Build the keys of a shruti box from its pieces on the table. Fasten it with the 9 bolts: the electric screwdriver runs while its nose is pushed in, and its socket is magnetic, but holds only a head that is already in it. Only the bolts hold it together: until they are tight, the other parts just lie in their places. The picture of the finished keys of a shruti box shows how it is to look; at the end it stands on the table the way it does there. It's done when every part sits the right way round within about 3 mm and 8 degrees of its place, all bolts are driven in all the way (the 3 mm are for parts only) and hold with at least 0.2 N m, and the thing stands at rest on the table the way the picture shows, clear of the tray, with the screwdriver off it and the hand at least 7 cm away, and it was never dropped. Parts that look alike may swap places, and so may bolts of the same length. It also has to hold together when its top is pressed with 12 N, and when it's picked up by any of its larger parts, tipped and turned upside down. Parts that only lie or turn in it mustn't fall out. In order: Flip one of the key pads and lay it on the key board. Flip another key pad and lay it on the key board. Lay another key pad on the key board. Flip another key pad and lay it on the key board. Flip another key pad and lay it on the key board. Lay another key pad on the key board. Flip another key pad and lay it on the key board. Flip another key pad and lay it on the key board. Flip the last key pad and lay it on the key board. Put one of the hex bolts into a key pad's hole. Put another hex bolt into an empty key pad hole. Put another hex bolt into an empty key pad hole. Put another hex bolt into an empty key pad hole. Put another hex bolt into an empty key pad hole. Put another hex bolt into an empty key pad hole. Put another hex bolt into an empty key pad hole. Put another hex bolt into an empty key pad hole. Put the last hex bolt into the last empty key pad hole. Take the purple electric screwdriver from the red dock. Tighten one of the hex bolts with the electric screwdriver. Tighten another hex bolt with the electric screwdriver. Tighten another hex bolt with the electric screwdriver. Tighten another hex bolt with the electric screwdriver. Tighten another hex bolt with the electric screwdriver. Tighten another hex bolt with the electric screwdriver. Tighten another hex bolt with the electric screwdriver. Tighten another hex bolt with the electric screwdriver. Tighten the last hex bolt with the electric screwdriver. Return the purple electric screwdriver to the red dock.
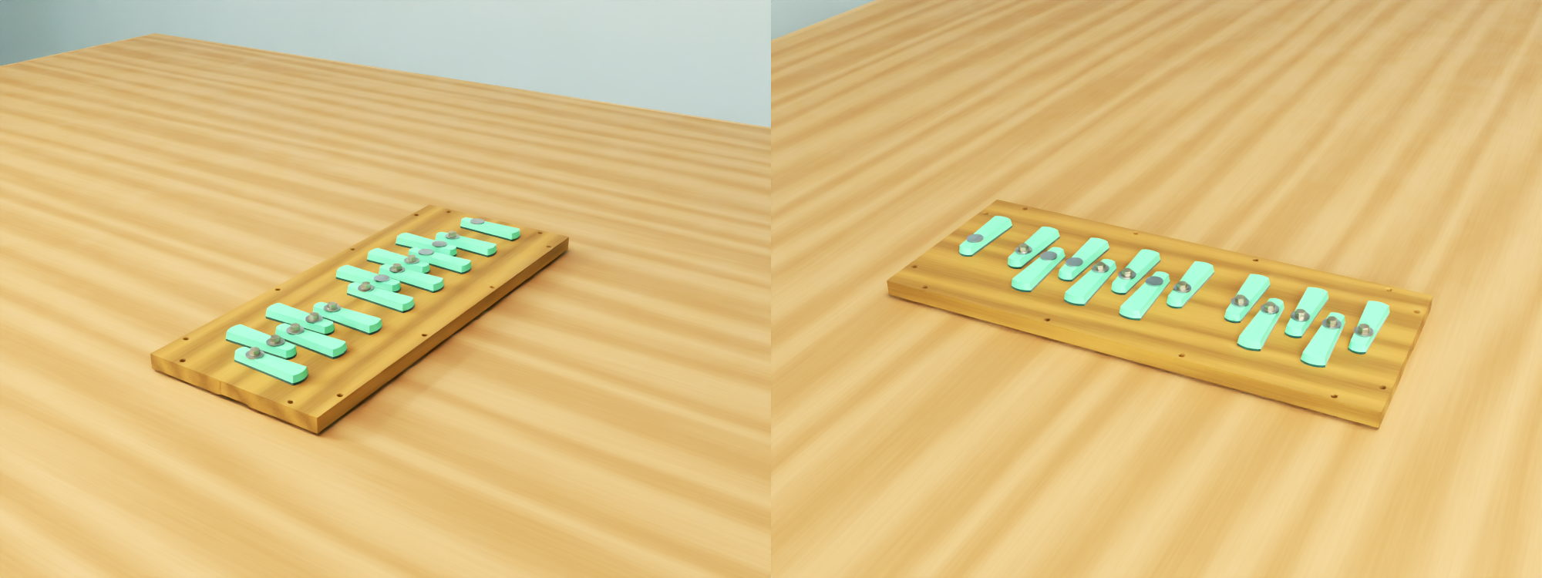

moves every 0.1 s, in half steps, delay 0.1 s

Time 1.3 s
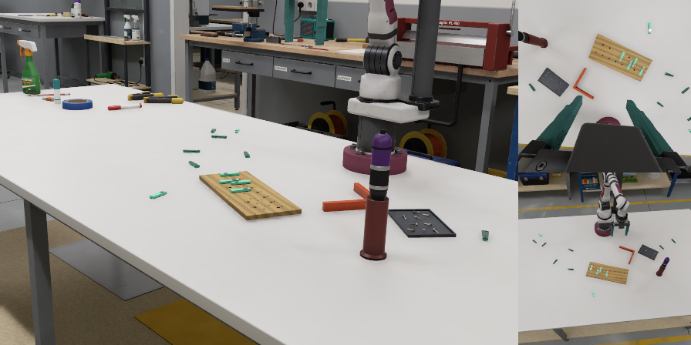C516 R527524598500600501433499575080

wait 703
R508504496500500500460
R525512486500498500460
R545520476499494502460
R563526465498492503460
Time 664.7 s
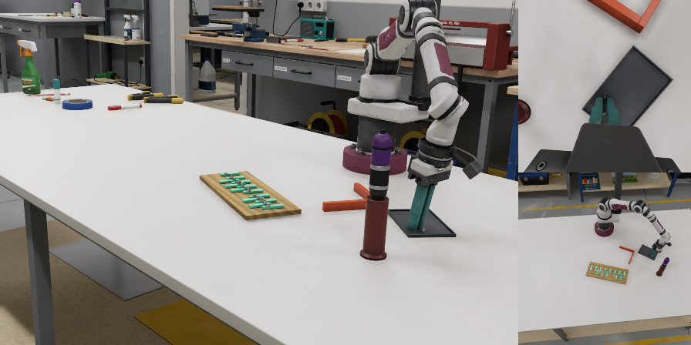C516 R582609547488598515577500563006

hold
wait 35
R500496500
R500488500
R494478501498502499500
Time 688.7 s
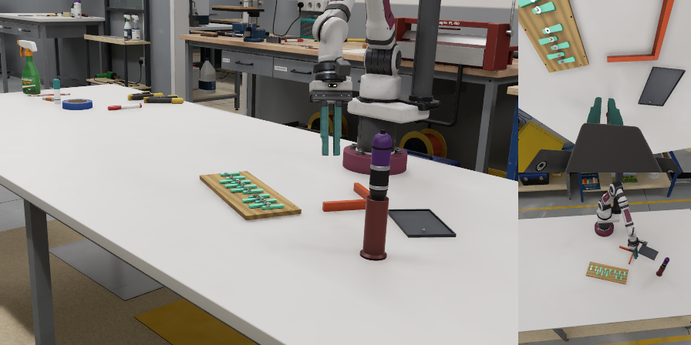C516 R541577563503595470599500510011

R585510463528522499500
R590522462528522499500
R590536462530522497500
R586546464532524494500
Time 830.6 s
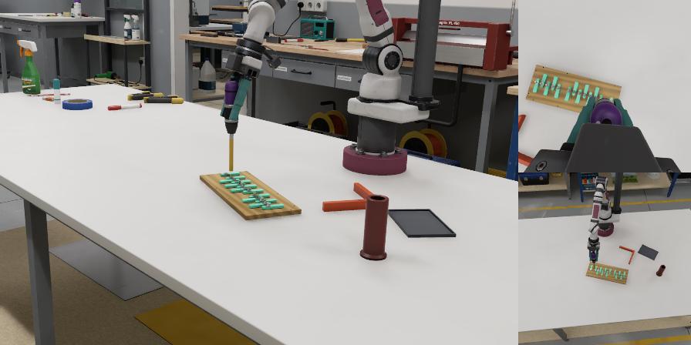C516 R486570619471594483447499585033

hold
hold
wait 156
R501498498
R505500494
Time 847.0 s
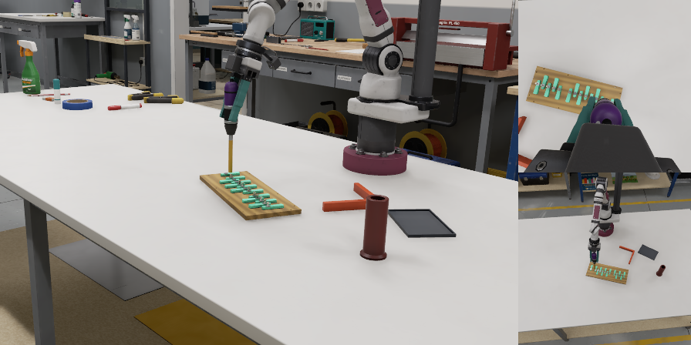C516 R486571617471594483447499585033

R502498497
R501498498
hold
hold
hold
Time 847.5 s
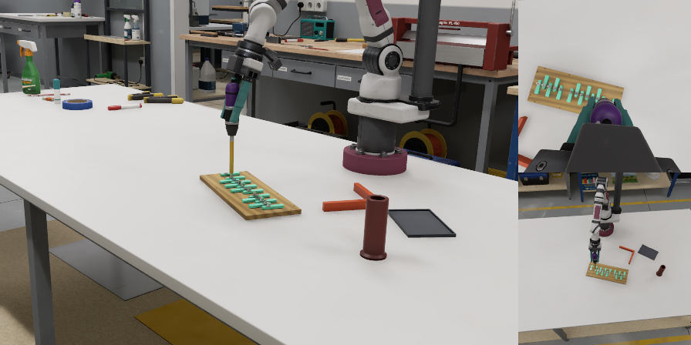C516 R487571617471594483447499585033

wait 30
R500500500
hold
R498502499
hold
R500500500
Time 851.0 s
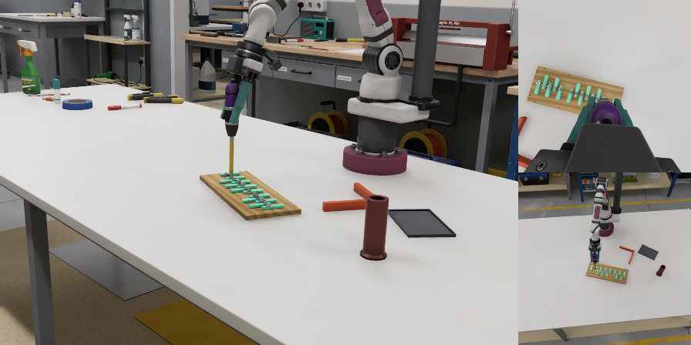C516 R486571617471594483447499585033

hold
hold
hold
hold
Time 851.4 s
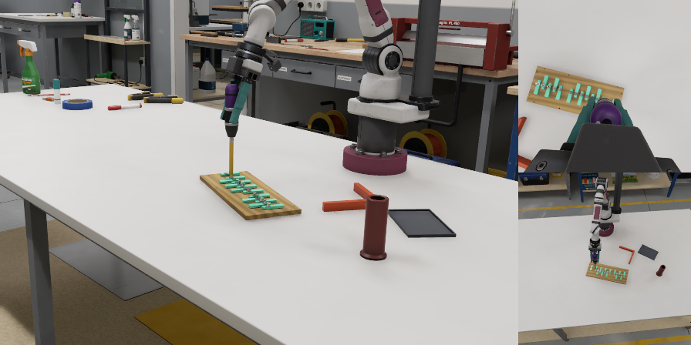C516 R486572617471594483447499585033

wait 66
R501498498
hold
R500500500
hold
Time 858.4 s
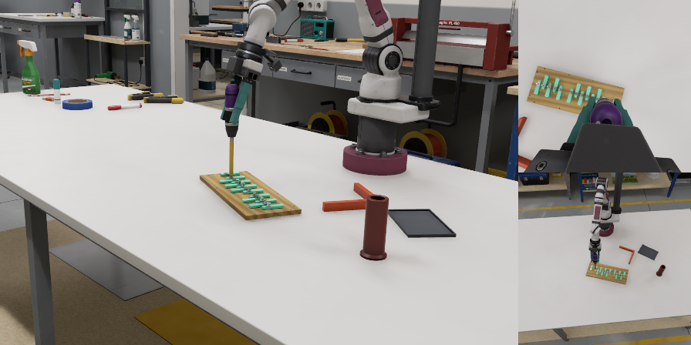C516 R487572617471594483447499585033

R499500502
R499500502
hold
hold
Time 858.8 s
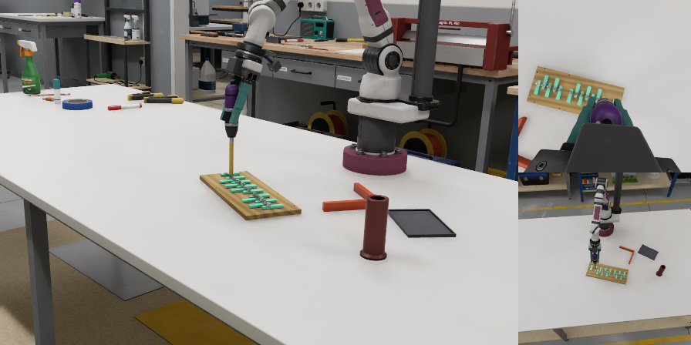C516 R486572617471594482447500585033

hold
hold
hold
hold
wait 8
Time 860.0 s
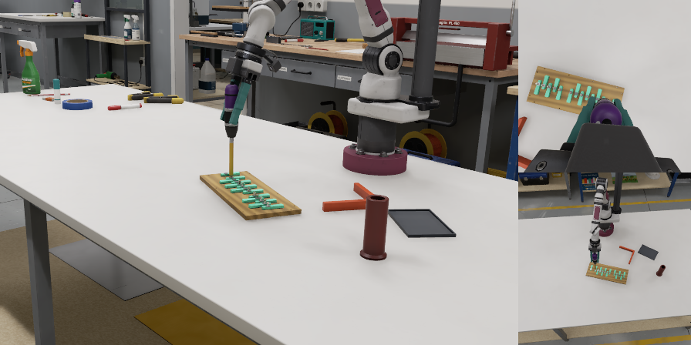C516 R486572617471594482447500585033

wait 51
R499500502
R500504500
R500506500
R500510500
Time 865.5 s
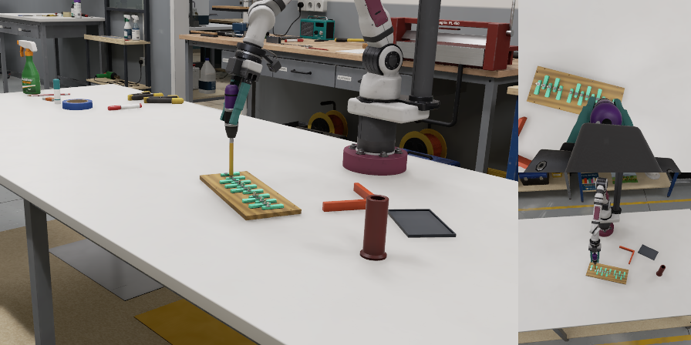C516 R486572617471594482447500585033

R498510499
R498510499
hold
R500508500
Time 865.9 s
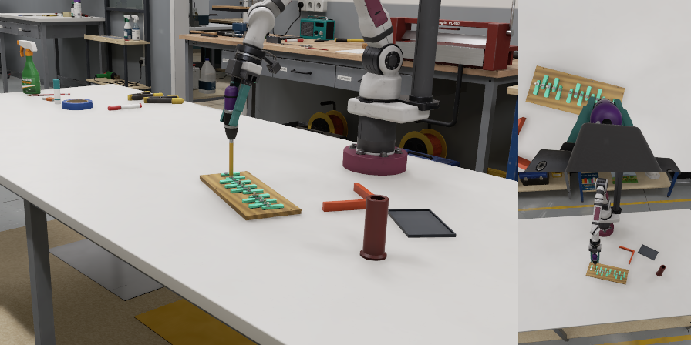C516 R486573616472594483447500585033

hold
hold
hold
hold
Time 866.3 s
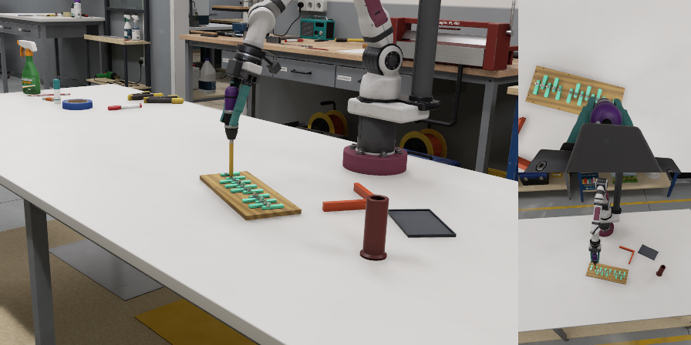C516 R486573616472594483447500585033

hold
R500508500
hold
R502508501
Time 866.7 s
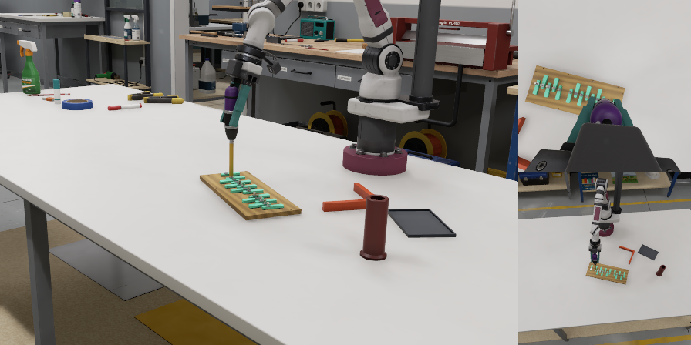C516 R486573616471594483447500585033

hold
hold
hold
hold
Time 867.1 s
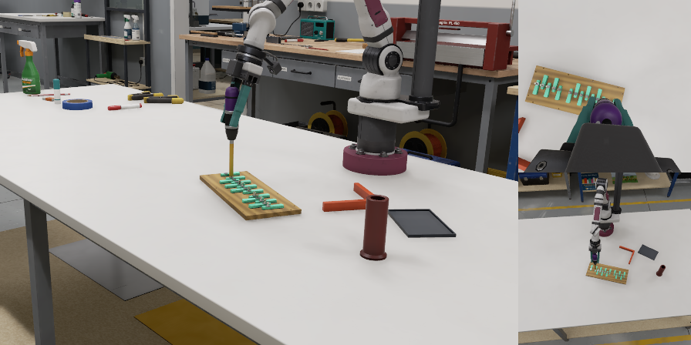C516 R486573617471594482447500585033

R500508500
hold
hold
hold
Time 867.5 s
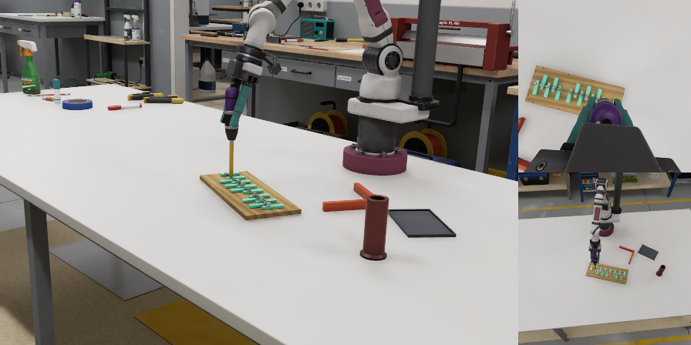C516 R486573617471594482447500585033

hold
hold
hold
R502508501
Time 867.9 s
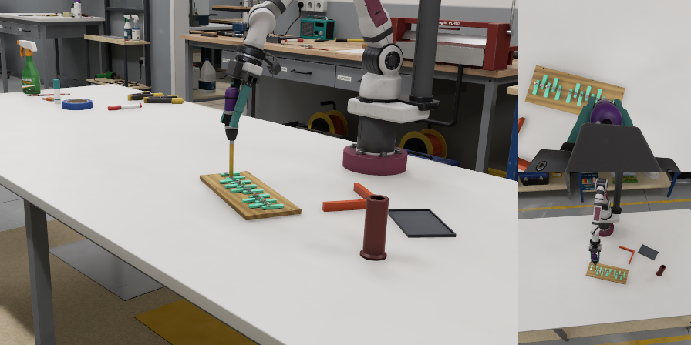C516 R486574617471594482447500585033

hold
hold
R500508500
hold
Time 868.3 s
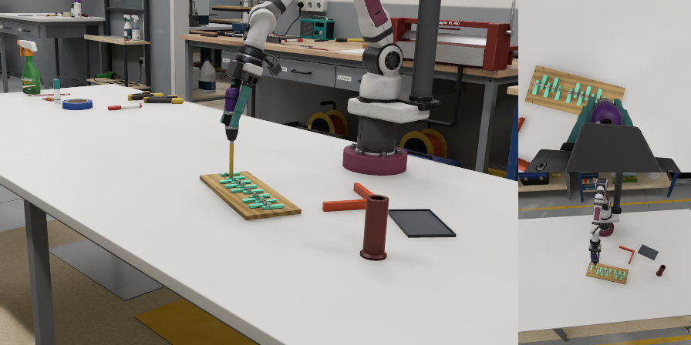C516 R487574617471594482447500585033

hold
hold
hold
hold
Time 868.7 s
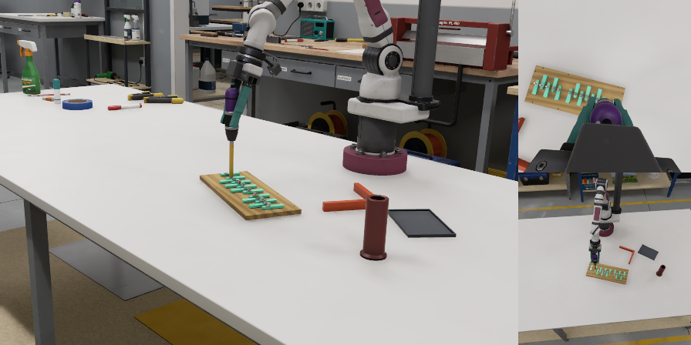C516 R486574617471594482447500585033

hold
R502508501
hold
hold
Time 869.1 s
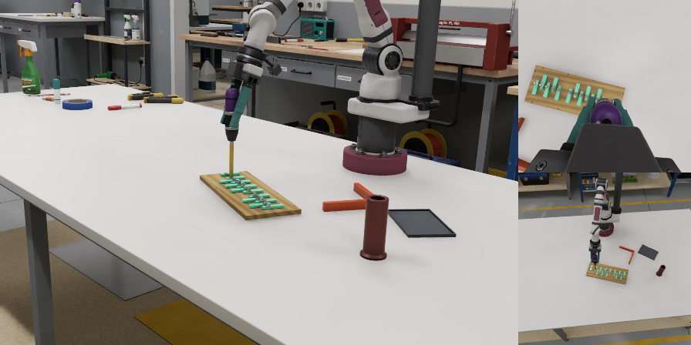C516 R487574617471594482447500585033

R502508501
hold
R502508501
R500510500
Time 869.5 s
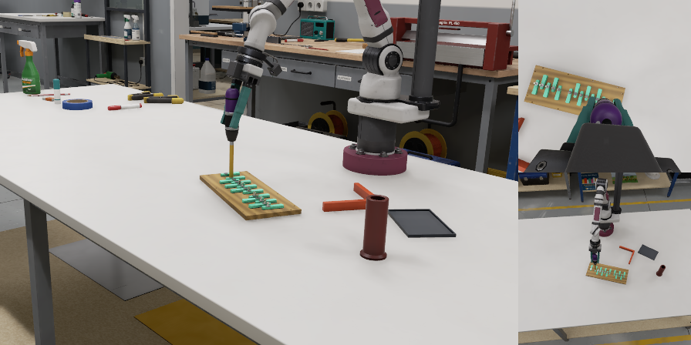C516 R487574617471594482447500585033

hold
hold
R502508501
hold
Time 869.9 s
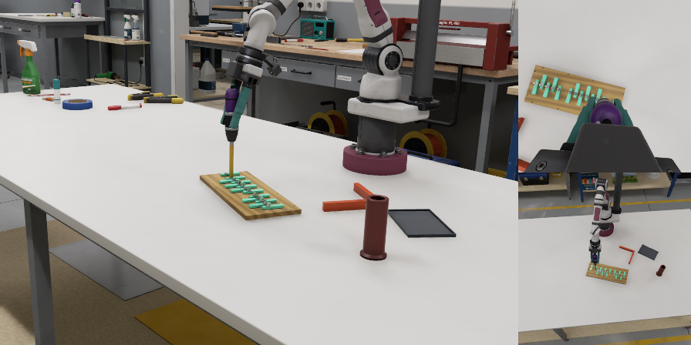C516 R487574616471594482446499584033

hold
hold
hold
hold
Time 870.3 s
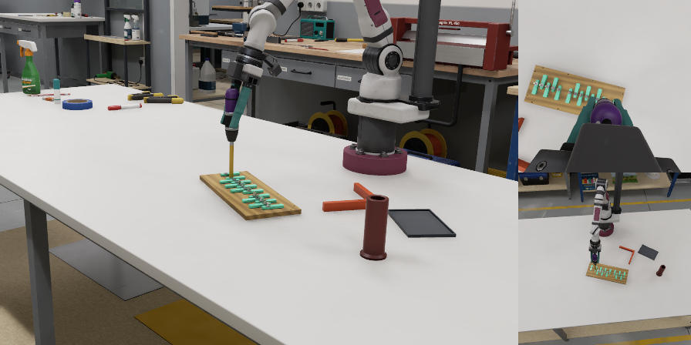C516 R487574617471594482447500585033

hold
hold
hold
hold
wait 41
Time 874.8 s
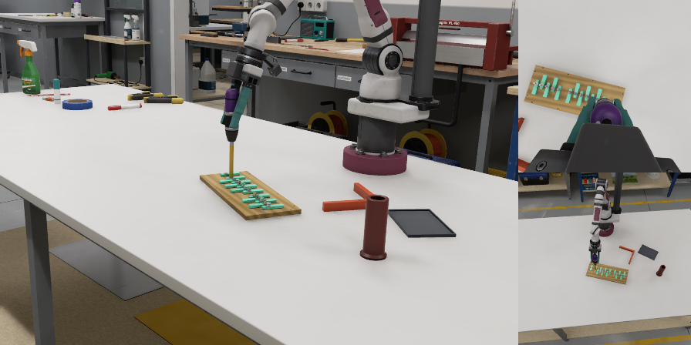C516 R487574617471594482447500585033

R502504501
R500498503
R500496503
R502498501
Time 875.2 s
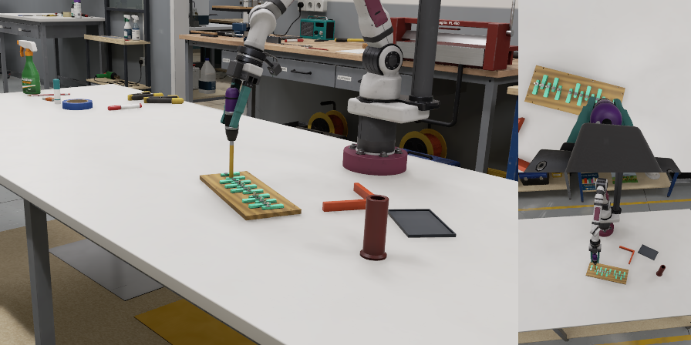C516 R487574617471594482447500585033

R502498497504502501500
R505496494506500502500
R507496490509500504500
R510498487512500507500
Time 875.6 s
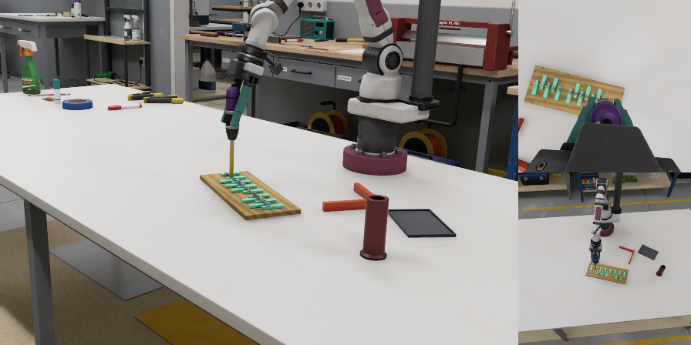C516 R487573616470594485447497585033

R512498481512500507500
R514500478512500507500
R512500477513498510500
R512502477513498510500
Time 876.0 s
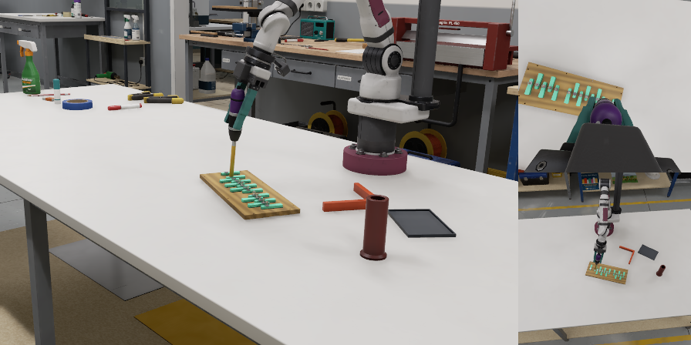C516 R489573613463593496448483584033

R514504478512500507500
R514506481512500507500
R510502483510500507500
R507502488508498503500
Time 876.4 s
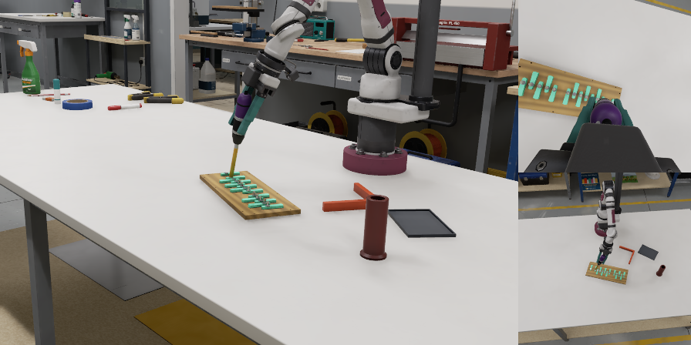C516 R491574608456589507450469581033

R505498494506498502500
R503494500503500502500
R500492500
R500492500
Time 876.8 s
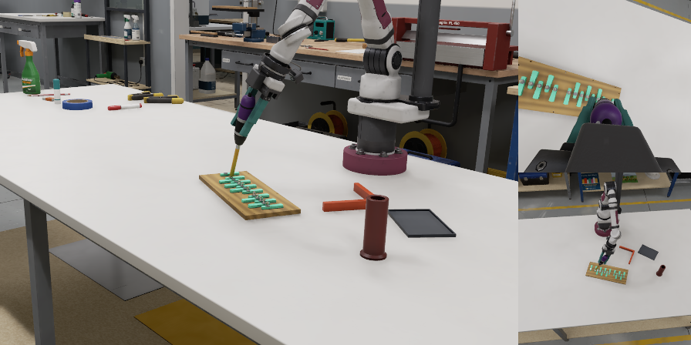C516 R493574607453588511451464579033

R499486502492500494500
R494478505480500487500
R491480498472500484500
R492490491472500484504
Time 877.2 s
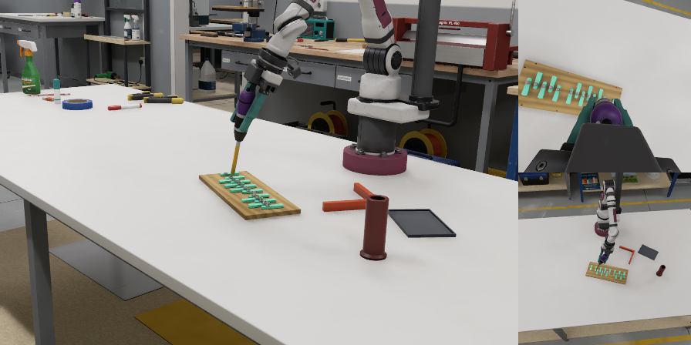C516 R492571607458591504449473582032

R493494492475500484492
R491496498478500486500
R493498502484500491500
R496500502492500497500
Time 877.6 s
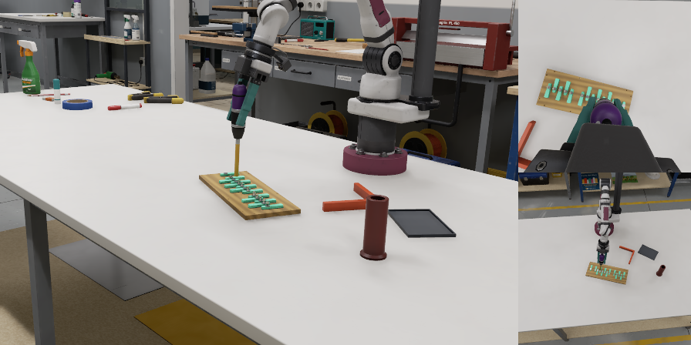C516 R490570606470594486447495585032

R499500502
hold
hold
R500498500
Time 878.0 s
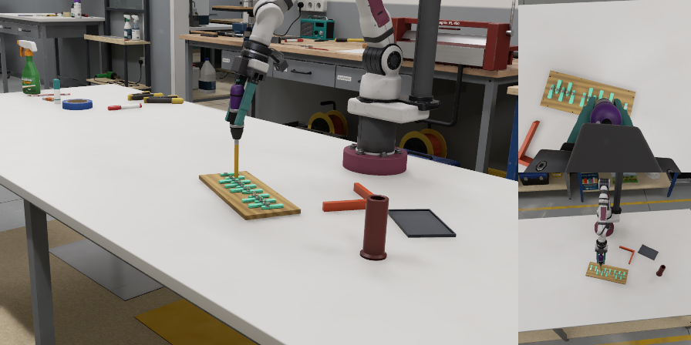C516 R490570606471594483447499585032

hold
hold
hold
hold
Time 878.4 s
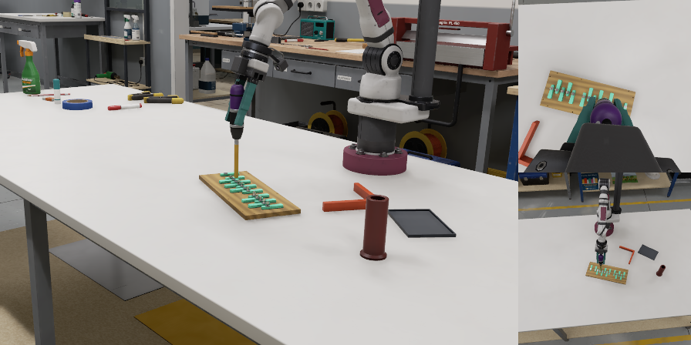C516 R490570606471594483447499585032

hold
hold
hold
hold
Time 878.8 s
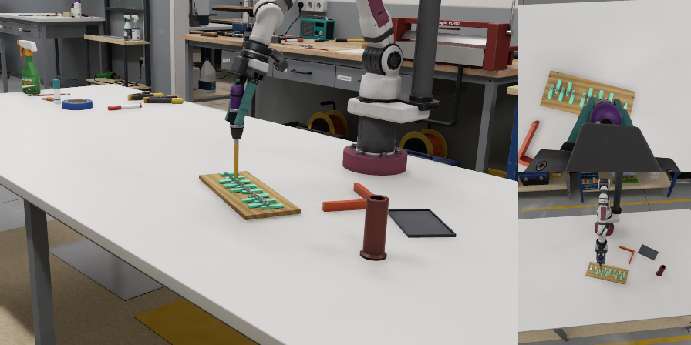C516 R490570606471594483447499585032

hold
hold
hold
hold
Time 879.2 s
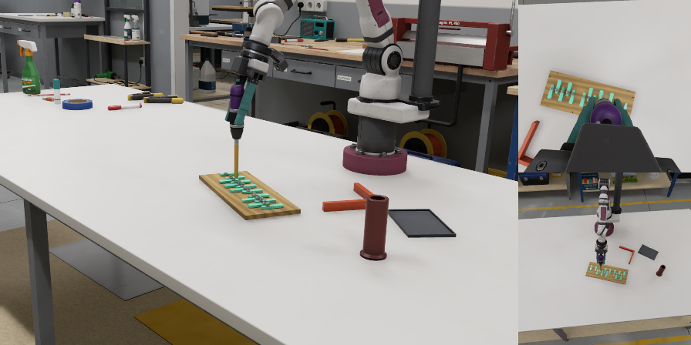C516 R490570606471594483447499585032

hold
hold
hold
hold
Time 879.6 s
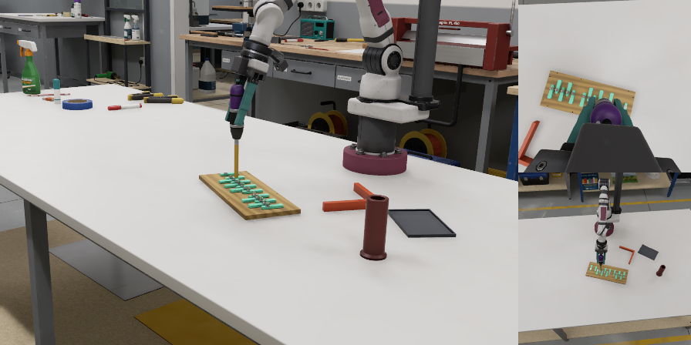C516 R490570606471594483447499585032

hold
hold
hold
hold
